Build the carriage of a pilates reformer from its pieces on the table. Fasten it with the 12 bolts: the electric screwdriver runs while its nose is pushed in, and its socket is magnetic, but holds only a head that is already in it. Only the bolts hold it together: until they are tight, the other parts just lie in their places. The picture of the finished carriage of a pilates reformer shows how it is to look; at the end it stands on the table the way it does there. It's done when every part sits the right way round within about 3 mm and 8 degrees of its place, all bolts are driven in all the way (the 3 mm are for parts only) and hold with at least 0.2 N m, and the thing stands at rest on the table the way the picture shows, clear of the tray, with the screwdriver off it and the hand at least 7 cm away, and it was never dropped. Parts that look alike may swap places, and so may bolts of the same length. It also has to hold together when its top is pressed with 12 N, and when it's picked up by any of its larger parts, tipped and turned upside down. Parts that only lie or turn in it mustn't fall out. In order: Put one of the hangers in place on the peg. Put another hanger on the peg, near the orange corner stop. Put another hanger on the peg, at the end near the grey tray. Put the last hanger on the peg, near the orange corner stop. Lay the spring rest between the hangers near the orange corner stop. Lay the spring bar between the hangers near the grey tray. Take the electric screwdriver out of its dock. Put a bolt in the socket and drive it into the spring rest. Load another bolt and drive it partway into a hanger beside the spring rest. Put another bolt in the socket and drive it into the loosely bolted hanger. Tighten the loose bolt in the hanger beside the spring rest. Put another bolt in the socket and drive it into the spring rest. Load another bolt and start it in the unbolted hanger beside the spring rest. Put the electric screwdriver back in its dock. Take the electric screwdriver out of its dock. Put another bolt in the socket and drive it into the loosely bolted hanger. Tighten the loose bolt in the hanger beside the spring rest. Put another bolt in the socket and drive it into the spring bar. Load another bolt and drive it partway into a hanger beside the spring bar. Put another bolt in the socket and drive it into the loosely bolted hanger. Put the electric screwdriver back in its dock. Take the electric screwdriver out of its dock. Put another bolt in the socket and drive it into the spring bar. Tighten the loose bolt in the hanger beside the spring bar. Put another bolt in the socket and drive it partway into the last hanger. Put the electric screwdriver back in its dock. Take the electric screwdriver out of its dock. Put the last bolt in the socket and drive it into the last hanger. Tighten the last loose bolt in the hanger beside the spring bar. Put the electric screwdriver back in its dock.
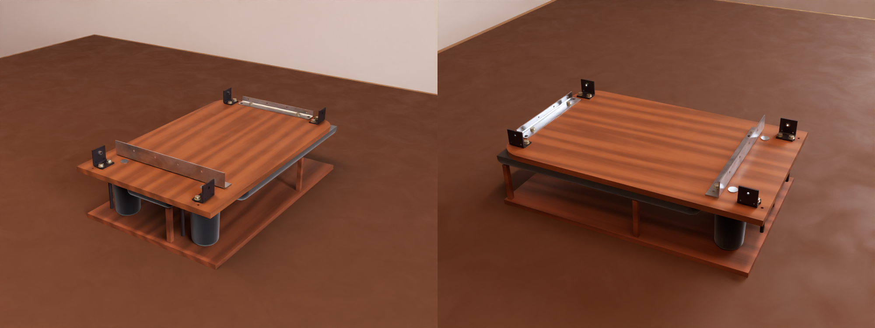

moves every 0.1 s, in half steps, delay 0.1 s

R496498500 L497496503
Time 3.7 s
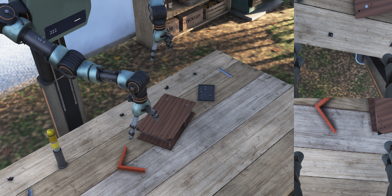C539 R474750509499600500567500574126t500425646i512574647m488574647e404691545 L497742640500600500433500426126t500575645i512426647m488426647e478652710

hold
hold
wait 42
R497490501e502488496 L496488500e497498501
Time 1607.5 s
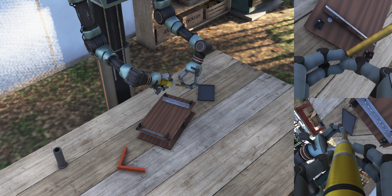C539 R504757593566555551433574505023t500480645i512521646m488520646e416712624 L527782613457583465410456508000t500504628i512494631m488495630e505712693

R501498503527522520500
R499500502527522520500
R499500502524522521500
R500500504526524521500
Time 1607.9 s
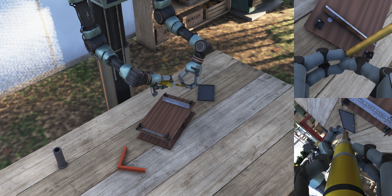C539 R504757593566555551426559532023t500480645i512521646m488520646e416712624 L527782613456583465410456508000t500504628i512494631m488495630e505712693

R500498504526524521500
R501498503525522519500
R499496502522518515500
R497494501513510510500
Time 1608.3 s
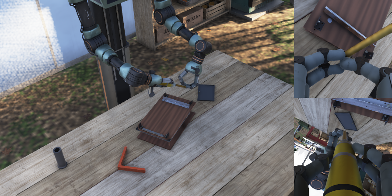C539 R504758593566556550426540554023t500480645i512522646m488520646e416712624 L527781613456583465410456508000t500504627i512495631m488495630e505712693

R496492498500500500500
R492488494489490489500
R486484492482482482500
R484484491478480480500 L499500502
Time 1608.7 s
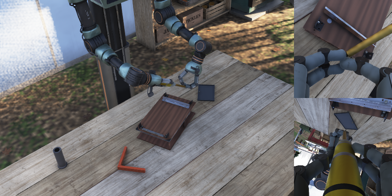C539 R503756592566556550425543550023t500480645i512522646m488520646e414712624 L527781613456583465410456508000t500504628i512496630m488495630e505712693

R484486491477478482500
R486486492477478482500
R490488494481482483500
R494492500
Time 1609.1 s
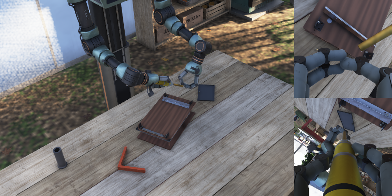C539 R500754590566555551426561529023t500480645i512522646m488520646e412712622 L527781613456583465410456508000t500504628i512496630m488495630e505712693

R496496500496498498500
hold
R499496502500500500500
R499496502
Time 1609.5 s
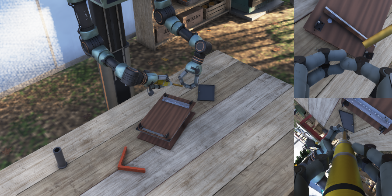C539 R500753590566556551427563526023t500480645i512522646m488520646e412712622 L527781613456583465410456508000t500504628i512496630m488495630e505712693

hold
hold
hold
hold
hold
hold
L497498501
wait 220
L499498502499502497500t500500501i500500501m500500501
L502496505494512493500t500509507i500490507m500491507
L506496507488526487500t500526514i500477511m500473513
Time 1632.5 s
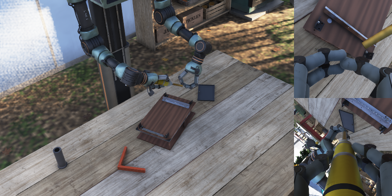C539 R500753590566555551427563526023t500480645i512522646m488520646e412712622 L527781613457583465410458510000t500505629i512496631m488495631e505712693

L509496510485540479500t500536514i500464513m500466513
L511498511483548473500i500470509m500472508
L513500512481554473500
L513500510483556473500
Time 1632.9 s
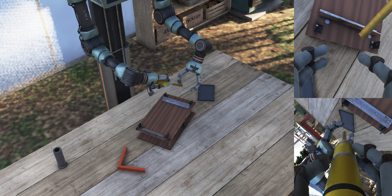C539 R500753590566555551427563526023t500480645i512522646m488520646e412712622 L530781615460586468413476543061t500540644i512461645m488461645e505712694

L515498511484558472500t500502499
L514500512483558473500t500502499
L514500512483560473500
L516500513485560474500
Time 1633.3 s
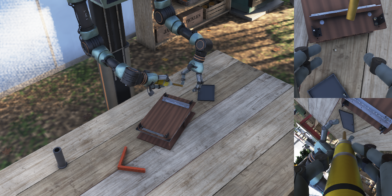C539 R500753590566555551427563526023t500480645i512522646m488520646e412712622 L533782617465590473437499578069t500543644i512457646m488458645e505712693

L516500513487558475500
L517500511486560477500
L516500513488562478500
L516500513489562478500
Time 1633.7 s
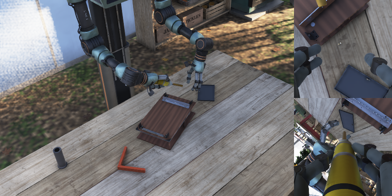C539 R500753590566555551427563526023t500480645i512522646m488520646e412712622 L537782620470593478479517596069t500544644i512457646m488458645e506712693

L517498511489562478500
L517498511489562478500
L517498511491562479500
L516498513493562480500
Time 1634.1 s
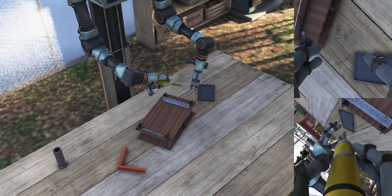C539 R500753590566555551427563526023t500480645i512522646m488520646e412712622 L541782622476596483529524593069t500544644i512457646m488458645e506712693

L517496511492562482500
L516496513494562482500
L518496514494564482500
L518498514496564483500
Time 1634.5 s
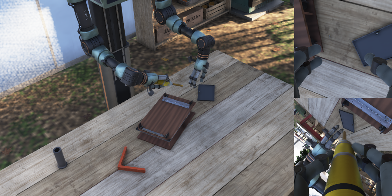C539 R500753590566555551427563526023t500480645i512522646m488520646e412712622 L546782625483598488571521567069t500544644i512457646m488458645e506712693

L518498514498564484500
L517496511499564487500
L517496511499564487500
L519496512499566487500
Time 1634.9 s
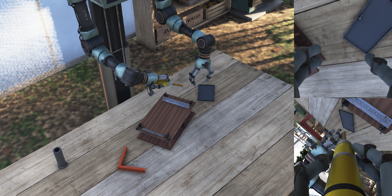C539 R500753590566555551427563526023t500480645i512522646m488520646e412712622 L550782627489599493596512525069t500544644i512457646m488458645e507712693

L518496514501564487500
L516496513503562488500
L516498513503560488500
L514498512504556491500
